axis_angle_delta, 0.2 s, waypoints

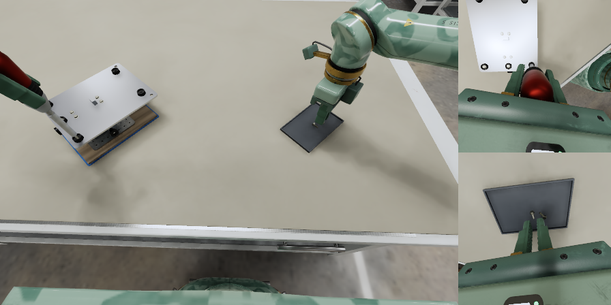R 550 -219 44, -5 -7 -100, 76 -64 1, 11. L 448 326 210, 17 -23 -96, -82 -58 -1, 36. Base. Camera 200 2 453, 51 1 -86, 3 -100 0

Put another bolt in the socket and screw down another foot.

right position: -0.2 0.0 -0.2; rotation: -0.27 0.93 0.27 0.2
left position: -0.1 0.0 -0.1; rotation: -0.04 1.00 -0.05 0.1; gripper: 0.0
base: -0.1 0.0 0.0
